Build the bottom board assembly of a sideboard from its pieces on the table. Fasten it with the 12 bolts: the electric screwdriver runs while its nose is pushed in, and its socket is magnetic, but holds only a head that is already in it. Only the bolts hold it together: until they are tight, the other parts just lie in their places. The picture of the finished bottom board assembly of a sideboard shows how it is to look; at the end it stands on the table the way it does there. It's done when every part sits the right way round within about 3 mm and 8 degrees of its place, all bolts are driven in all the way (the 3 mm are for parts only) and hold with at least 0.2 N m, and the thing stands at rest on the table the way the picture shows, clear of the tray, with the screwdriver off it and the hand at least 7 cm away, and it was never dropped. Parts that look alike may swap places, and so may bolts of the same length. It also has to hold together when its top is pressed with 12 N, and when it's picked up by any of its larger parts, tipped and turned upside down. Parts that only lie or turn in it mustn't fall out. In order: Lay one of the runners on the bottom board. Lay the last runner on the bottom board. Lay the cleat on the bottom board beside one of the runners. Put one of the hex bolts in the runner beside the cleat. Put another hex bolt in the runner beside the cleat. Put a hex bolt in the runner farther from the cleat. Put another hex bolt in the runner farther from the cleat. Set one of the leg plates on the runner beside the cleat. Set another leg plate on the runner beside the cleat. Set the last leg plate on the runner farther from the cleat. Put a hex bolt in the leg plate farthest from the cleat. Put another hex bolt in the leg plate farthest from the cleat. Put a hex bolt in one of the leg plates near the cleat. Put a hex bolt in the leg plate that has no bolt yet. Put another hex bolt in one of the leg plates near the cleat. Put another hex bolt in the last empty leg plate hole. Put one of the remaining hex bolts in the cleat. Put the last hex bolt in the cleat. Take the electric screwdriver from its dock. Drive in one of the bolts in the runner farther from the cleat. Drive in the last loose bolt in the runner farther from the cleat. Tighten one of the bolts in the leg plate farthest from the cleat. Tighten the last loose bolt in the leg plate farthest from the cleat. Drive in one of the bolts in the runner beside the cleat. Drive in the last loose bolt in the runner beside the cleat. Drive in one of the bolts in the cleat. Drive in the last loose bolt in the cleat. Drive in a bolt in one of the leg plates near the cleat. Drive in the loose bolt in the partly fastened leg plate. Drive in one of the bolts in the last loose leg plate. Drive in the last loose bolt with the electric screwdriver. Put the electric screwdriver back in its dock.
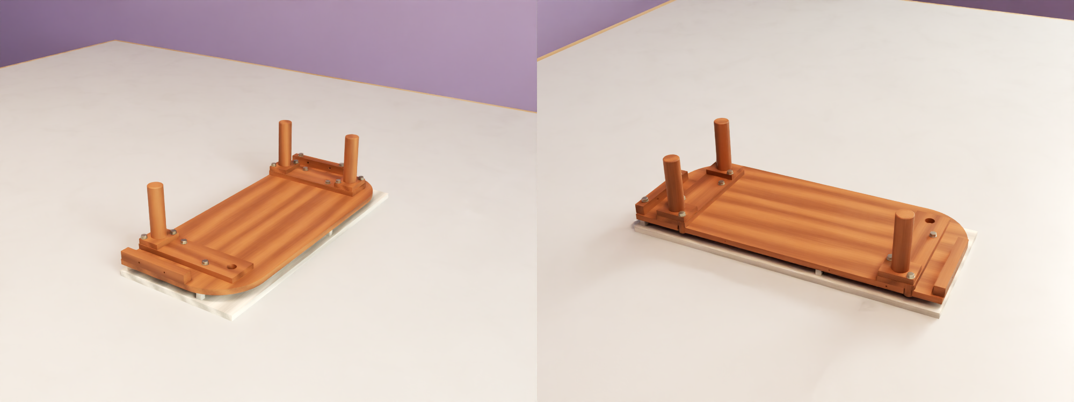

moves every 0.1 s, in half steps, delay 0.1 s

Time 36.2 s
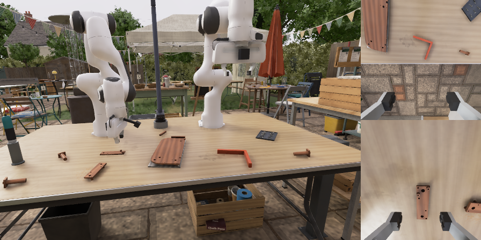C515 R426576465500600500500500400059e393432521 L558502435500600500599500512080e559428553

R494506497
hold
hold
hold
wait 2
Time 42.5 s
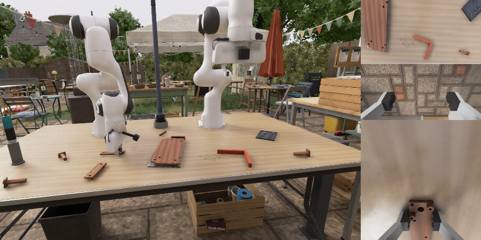C515 R424591464500600500499500400033e400441504 L558502435500600500599500512080e559428553

R500488500
R499476498
R503456496 L498500501
R508438498 L497502502
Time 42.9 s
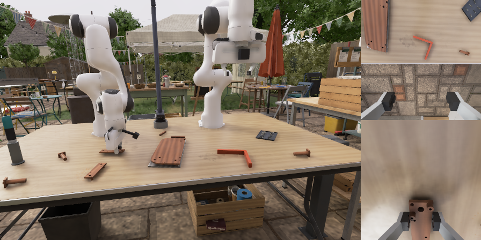C515 R424588464500600500499500400033e399440506 L558502435500600500599500512080e559428553

R510424494502500499500 L491504508500498504477
R512414493502498495500 L482510513499494510500
R517408490502494487500 L471514518498488517500
R525404488501490477500 L459518525500482528500
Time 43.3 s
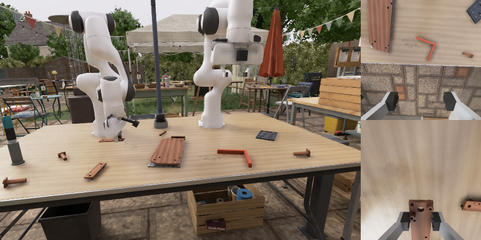C515 R426572463503600500500500400033e392432521 L555503437495600499599505515063e558428554

R530408488501486465500 L452522529500476537500
R533412489502482455500e468486566 L448526527502472545500
R536418487502480446500 L445528524505470550500
R541422484499478441500 L442528523507468553500
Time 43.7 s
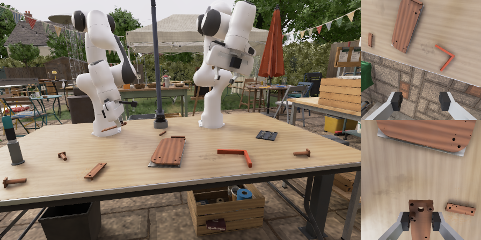C515 R432553461529596503511500401033e387427538 L545508442469595497590531532057e558427559

R545424482496478436500 L438528521511468556500
R549424482493478435500 L435528516514468558500
R552424478491480434500 L434530509517472559500
R555430476489482435500 L436528504520474560500
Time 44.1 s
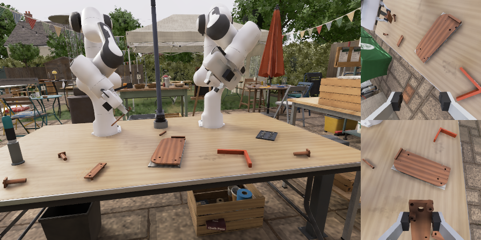C515 R442538457566574507524488404033e382427542 L532514446435576493561558554057e559427560

R556438473488484433500 L437528499523476558500
R560442473486486434500 L439528493526480559500
R563448469486490434500 L439528486526484559500
R566456467485492437500 L441528480526486559500
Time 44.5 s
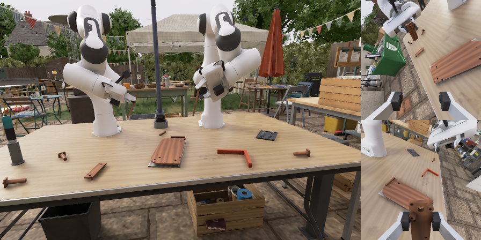C515 R454525452591539511525467409033e382427536 L519520446411545490525565571057e559428551

R570466465487496443500 L442526478524490555500
R573478463489498456500 L444524474523492549500
R575492462492498470500 L445522471521494541500
R575506462496500481500 L444518474515498531500
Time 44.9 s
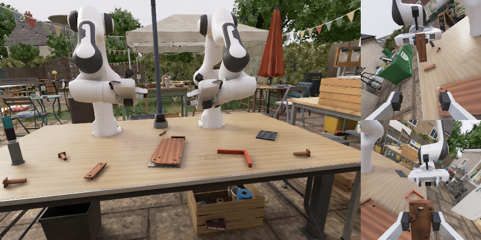C515 R469518445599506512514452413033e389431523 L506525441401512488497556583057e558434534

R569516468 L447514479509500520500
R555520476 L457508485504500511500
R539518483 L469506490
R524514489500500500500 L483502494
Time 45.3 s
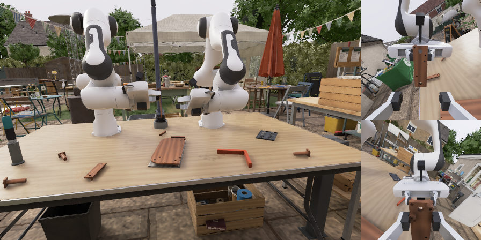C515 R482520439599500512511450414033e397436513 L496528437401500488490550586057e556439524

R510510494 L492500498
hold
hold
hold
hold
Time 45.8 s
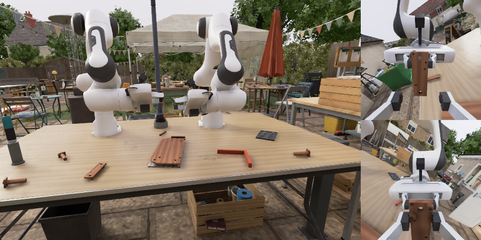C515 R484522438599500512511450414033e399437511 L495528436401500488490550586057e555440523

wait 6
L497500499
L495500498
L485500497500500500488
L473498497500502500500
L463498496
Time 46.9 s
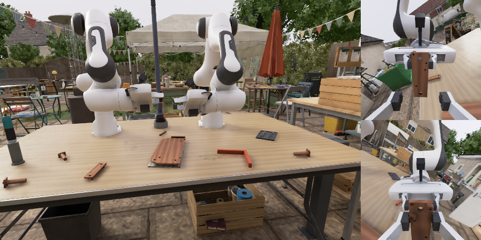C515 R484522438599500512511450414033e399437511 L494528436401500488490550586057e555440523

L462498494502502499500
L467500494
L476498495
L486500499500500500500
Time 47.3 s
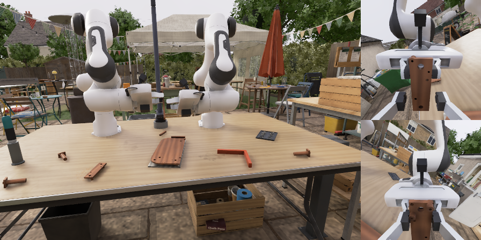C515 R484522438599500512511450414033e399437511 L486528435401501490492549587045e553441522

L493500499
hold
hold
L500500500500500500460
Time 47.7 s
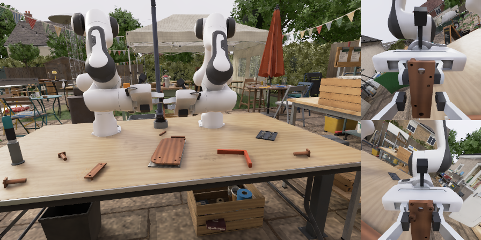C515 R484522438599500512511450414033e399437511 L484528434400501490492549587045e552441521

L500500500500500500460
L500500500500500500460
L500500500500500500466
hold
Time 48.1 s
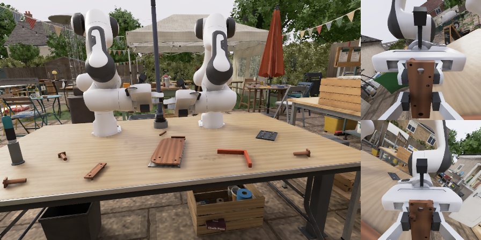C515 R484522438599500512511450414033e399437511 L484528435400501490492549586032e552441521

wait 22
R500500500500500500516
hold
hold
hold
R500500500
hold
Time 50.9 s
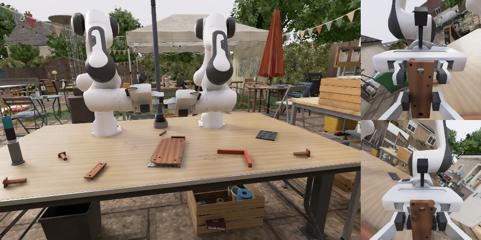C515 R484522438599500512511450414049e399437511 L484528434400501490492549587032e552441521

L501500502
R496500500
R487500498 L503500501
R475502496 L508504502
R462508494499500503510 L511508508498502497500
R448520493495500507500 L512514514493506492500
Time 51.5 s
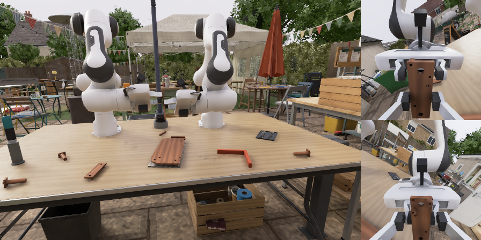C515 R482522438599500512511450414049e398437511 L485528435400501490492549587032e552441522

R438532487488498516500 L508520523489510485500
R430544482479498528500 L508528530482518476500
R431554479472496541500 L505532534475524468500
R434562480467492551500 L506534536468530463500
